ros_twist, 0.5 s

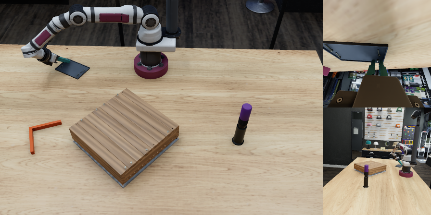R -18 -433 20, -61 36 -71, -51 -86 0, 10. Camera 1241 123 1080, -67 -4 -74, -5 100 -1

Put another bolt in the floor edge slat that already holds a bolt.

twist: {linear: {x: 0.002, y: 0.000, z: -0.004}, angular: {x: 0.00, y: 0.00, z: 0.02}}
gripper: {position: 0.000}
